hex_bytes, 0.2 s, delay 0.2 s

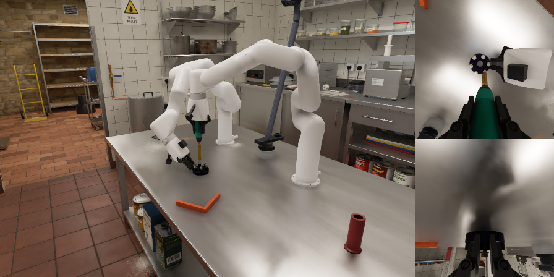R -99 549 1271, 63 73 -25, 37 0 93, 16. L -50 367 1287, 0 100 -1, -90 0 43, 33. Camera 584, -1 31 95, 100 2 0

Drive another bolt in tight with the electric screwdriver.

800800800800800800FFF7FF80281A7FF7FF834FFF
